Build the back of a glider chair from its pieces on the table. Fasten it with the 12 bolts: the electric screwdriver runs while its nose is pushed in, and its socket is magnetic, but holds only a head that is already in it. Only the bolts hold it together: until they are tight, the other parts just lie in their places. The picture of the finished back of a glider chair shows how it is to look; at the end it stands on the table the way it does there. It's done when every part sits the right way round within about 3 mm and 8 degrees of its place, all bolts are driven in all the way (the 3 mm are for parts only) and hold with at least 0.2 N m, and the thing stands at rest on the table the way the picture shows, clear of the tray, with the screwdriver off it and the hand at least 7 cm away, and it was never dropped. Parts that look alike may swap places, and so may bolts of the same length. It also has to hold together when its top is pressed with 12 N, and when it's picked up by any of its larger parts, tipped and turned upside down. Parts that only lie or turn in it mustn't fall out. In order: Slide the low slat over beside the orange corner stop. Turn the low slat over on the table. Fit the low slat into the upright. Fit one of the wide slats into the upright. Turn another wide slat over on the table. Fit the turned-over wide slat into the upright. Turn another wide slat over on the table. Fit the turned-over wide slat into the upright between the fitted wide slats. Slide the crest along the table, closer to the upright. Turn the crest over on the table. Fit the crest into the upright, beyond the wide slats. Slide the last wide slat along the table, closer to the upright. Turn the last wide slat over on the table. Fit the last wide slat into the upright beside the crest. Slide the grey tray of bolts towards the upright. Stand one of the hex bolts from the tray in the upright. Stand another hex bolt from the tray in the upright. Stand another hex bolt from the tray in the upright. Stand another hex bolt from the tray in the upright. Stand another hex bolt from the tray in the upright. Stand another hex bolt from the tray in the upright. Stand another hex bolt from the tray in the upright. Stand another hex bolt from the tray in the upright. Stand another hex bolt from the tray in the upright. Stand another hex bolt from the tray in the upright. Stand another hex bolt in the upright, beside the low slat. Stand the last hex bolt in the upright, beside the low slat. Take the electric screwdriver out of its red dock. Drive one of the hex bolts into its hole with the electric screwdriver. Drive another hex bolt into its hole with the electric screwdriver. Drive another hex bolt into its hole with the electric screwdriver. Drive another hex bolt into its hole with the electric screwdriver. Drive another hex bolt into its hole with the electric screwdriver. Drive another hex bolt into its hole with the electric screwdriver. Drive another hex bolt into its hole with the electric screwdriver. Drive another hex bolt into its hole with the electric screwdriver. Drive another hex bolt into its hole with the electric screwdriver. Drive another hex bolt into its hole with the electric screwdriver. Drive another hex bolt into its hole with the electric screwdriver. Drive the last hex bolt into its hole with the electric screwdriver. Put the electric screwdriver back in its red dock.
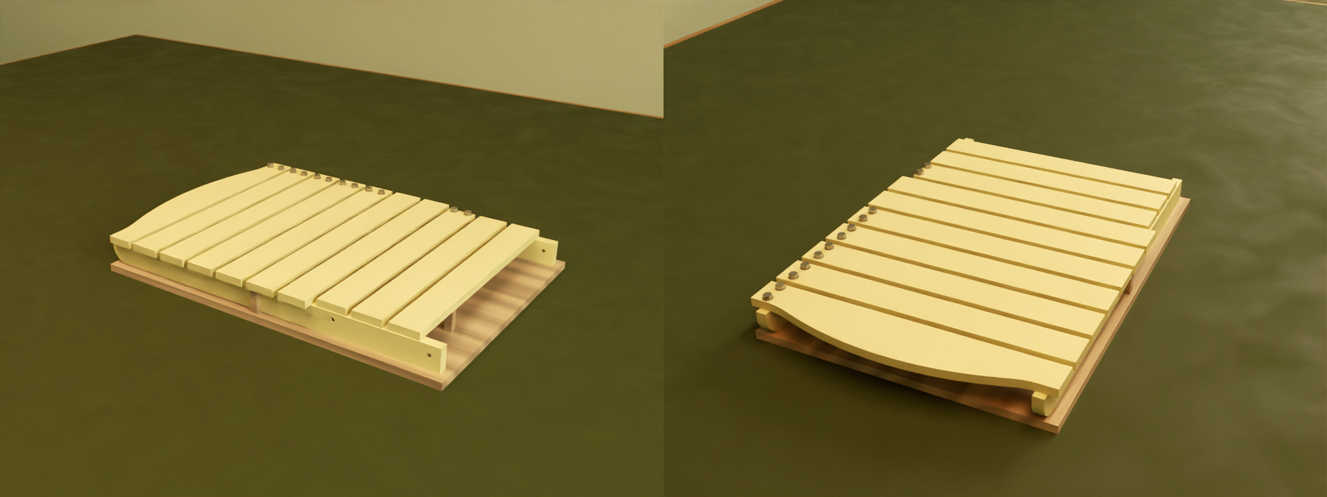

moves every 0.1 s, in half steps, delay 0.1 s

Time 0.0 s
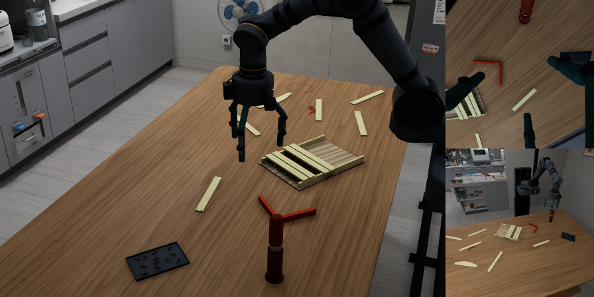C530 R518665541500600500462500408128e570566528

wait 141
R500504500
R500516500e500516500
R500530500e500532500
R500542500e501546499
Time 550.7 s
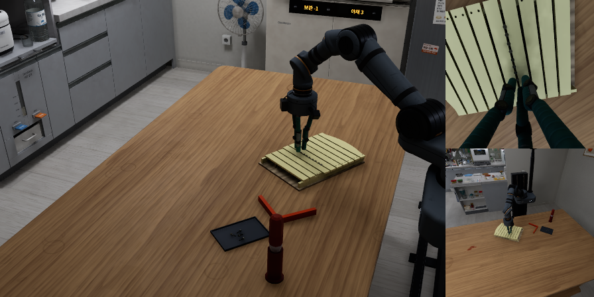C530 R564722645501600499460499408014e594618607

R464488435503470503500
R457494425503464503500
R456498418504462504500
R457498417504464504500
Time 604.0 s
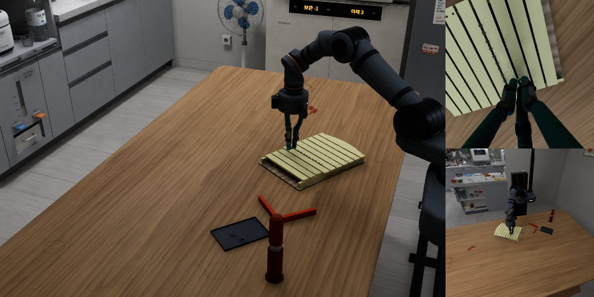C530 R557721647500600499450499413009e589619605

R511506526500488500500
R504502510500496500500
hold
hold
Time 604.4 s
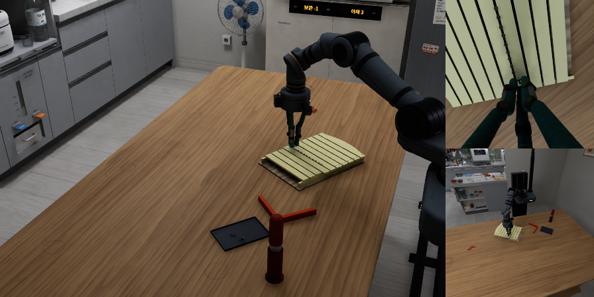C530 R559722652500600498457498410009e591624610

hold
hold
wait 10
R500502500
R501502501
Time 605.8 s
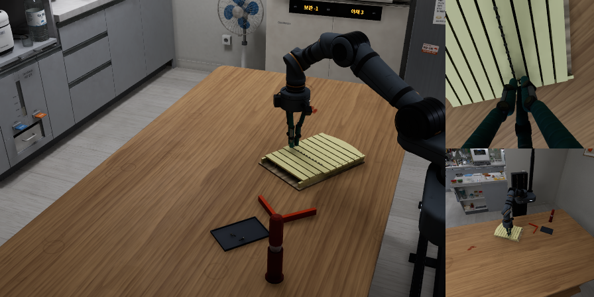C530 R559722651500600498457499410009e591624610

R504504504
R508506506
R508508506499498499500
R504508504
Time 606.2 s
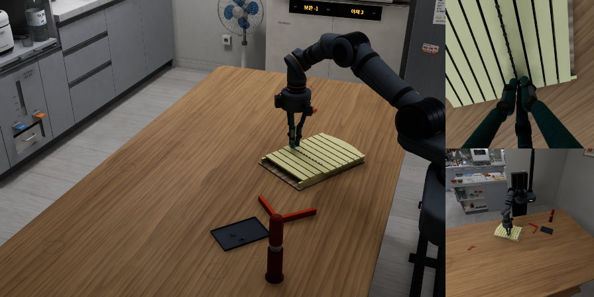C530 R560723652500600498457498410009e591624610

R501508501
R500508500
R500506500
R500506500
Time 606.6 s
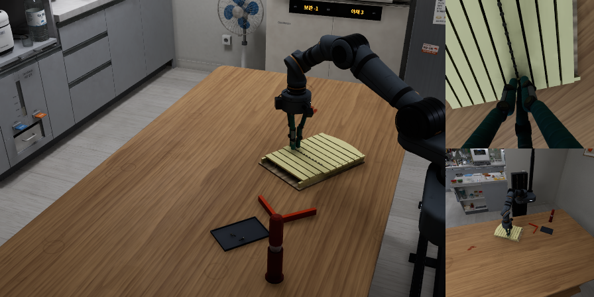C530 R560725653501600498457498410009e591626611

R500506500
R500504500
hold
R500502500500500500505
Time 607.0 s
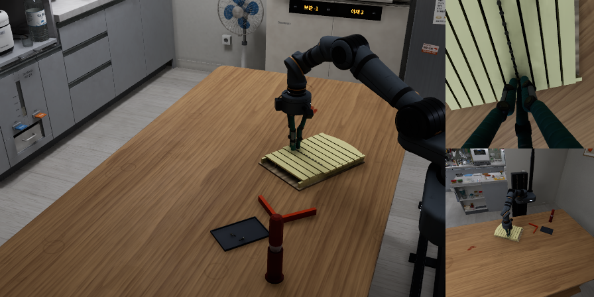C530 R560726653501600498457498410009e591626612

R500500500500500500504
hold
R500500500
hold
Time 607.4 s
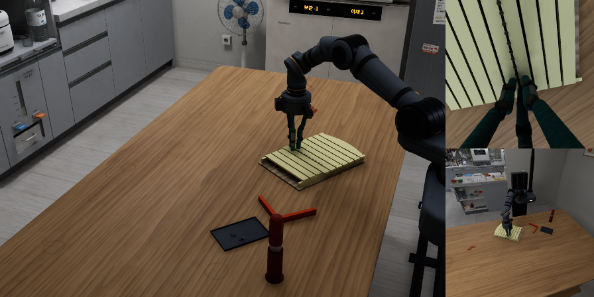C530 R560726653501600498457498410014e591626612

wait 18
R500496500
R499490499
R499484496501498501500
R495480486501494501500
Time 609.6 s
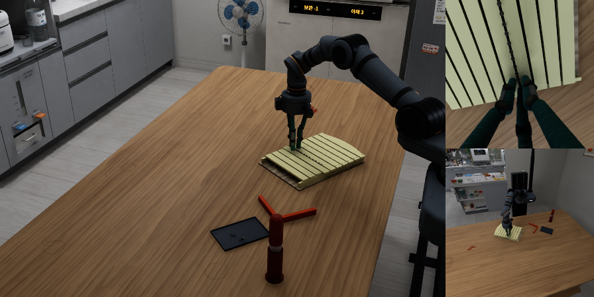C530 R560725653501600498457498410014e591626611

R485478467503488500500
R473482445503482500500
R464488424503474503500
R460494414504468504500
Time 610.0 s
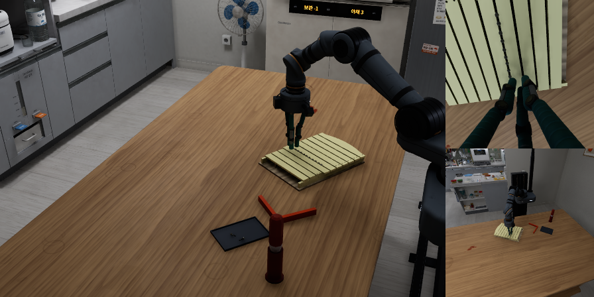C530 R557721646500600500465500406014e590619606

R460496408504466504500
R459498407504466504500
R460500408503466506500
R459498407501468504500
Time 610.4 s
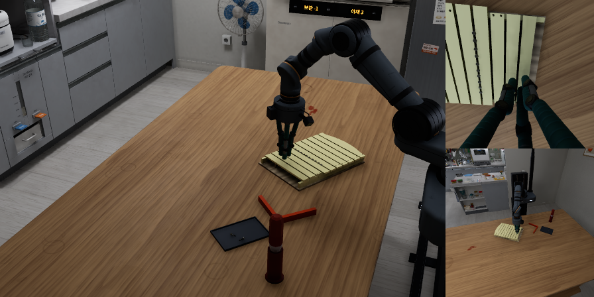C530 R548720627496600503489503401014e585610593

R459496407501468504500
R457498405501466504500
R457500405500466506500
R459500407501466507500
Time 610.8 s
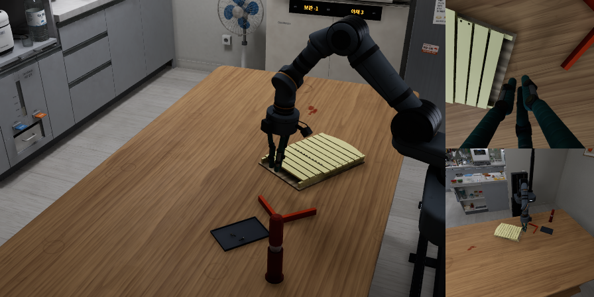C530 R539720606492600504514505401014e581605581

R459498407501466507500
R459498407500468506500
R459498404500468506500
R460498403498466507500
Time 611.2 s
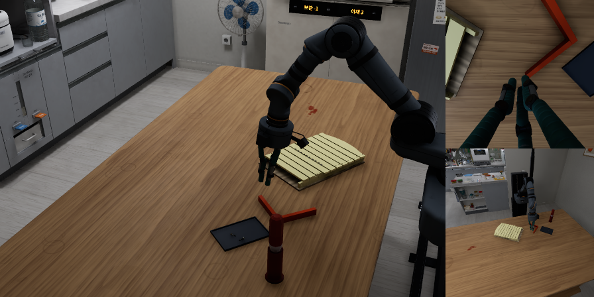C530 R530719586486599502538507408014e577603570

R457498403498466507500
R456500404498466507500
R457500405497466506500
R460500406497468506500
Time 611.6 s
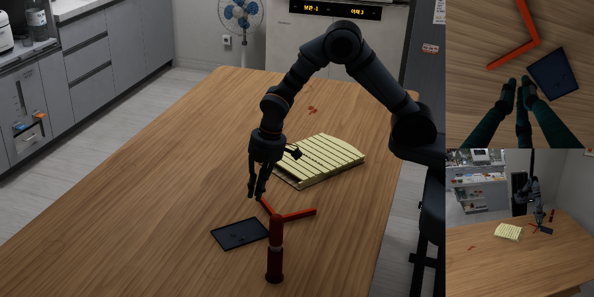C530 R521719565481598498560510420014e573602559

R462504407497468506500
R463510411498468507500
R465522423497472506500
R472528438497478506500
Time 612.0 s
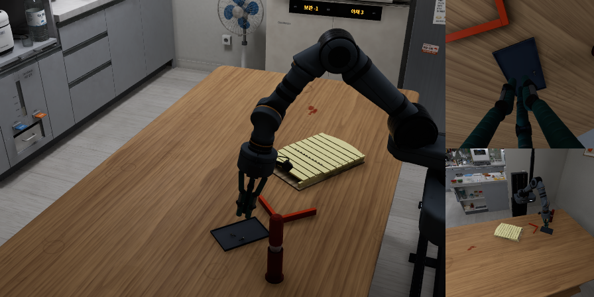C530 R513720545479597492577511437014e568605549

R481526460497484506500
R489518477497492503500
R495508491
hold
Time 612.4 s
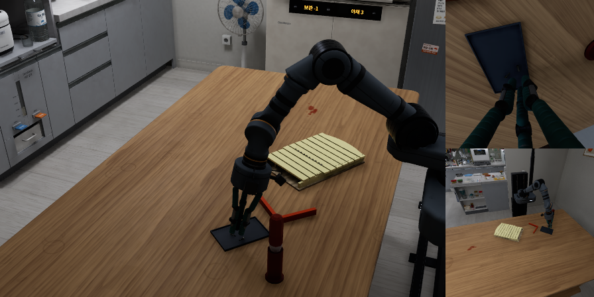C530 R508726535478597488584513447014e564610545

hold
hold
R500500503500498500500
hold
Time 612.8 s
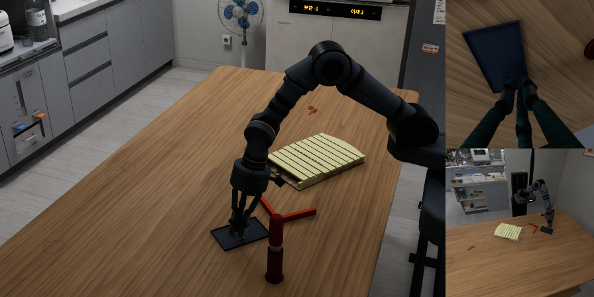C530 R508726535478597487584512447014e564610545

R500500500
hold
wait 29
R503500500502500496500
R507502502505502490500
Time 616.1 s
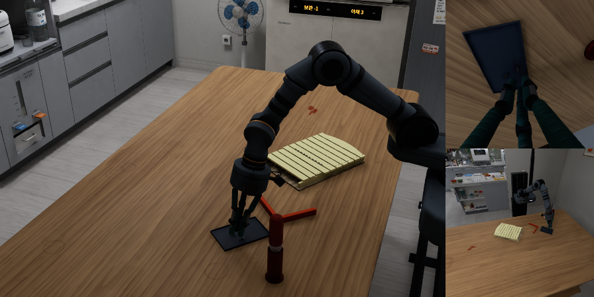C530 R508726535478597487584512447014e564610546

R511504503509502483500
R515506507513502476500
R518508510516502471500
R519510512519502468500
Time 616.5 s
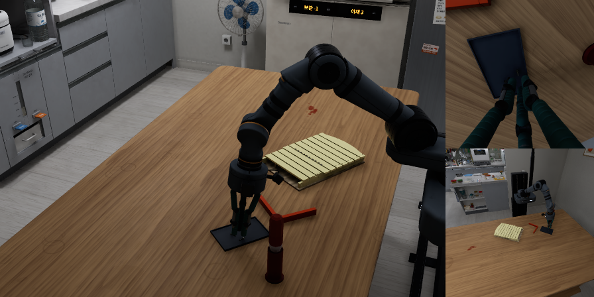C530 R510726536489599493585505447014e560612542

R519508512519502468500
R518506510516502471500
R515508508513502476500
R511510506510502485500
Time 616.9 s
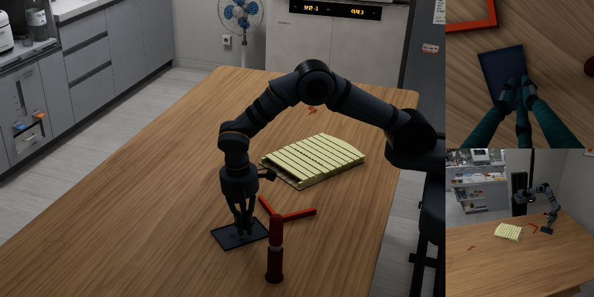C530 R514728538512599505584493446014e553620536

R507512502
R504512502503500497500
R501510501
hold
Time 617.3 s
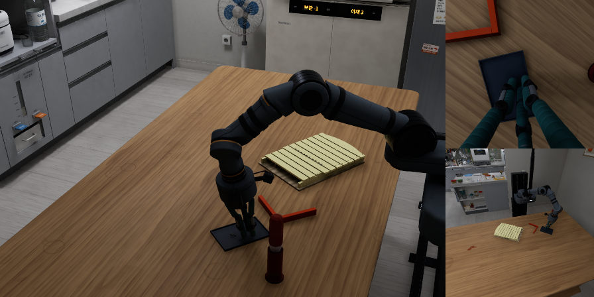C530 R516730539519598509583489445014e550625534

R499504499
R499506499
hold
hold
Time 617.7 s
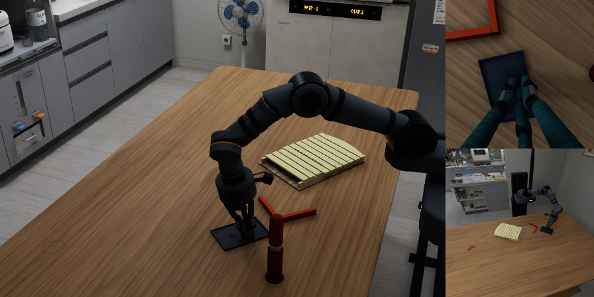C530 R516731539519598510583489445013e550625534

R501504501
R503504503
R505504506
R505504506
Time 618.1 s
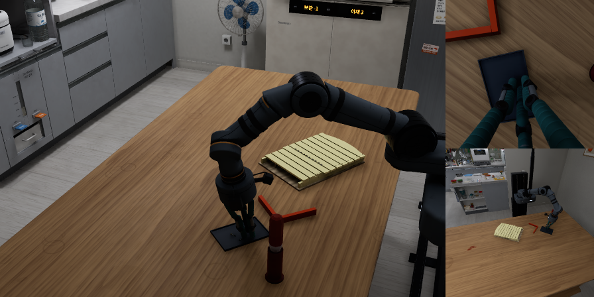C530 R516731539519598510583489445013e550625534

R507504507
R507504507
hold
R503504503
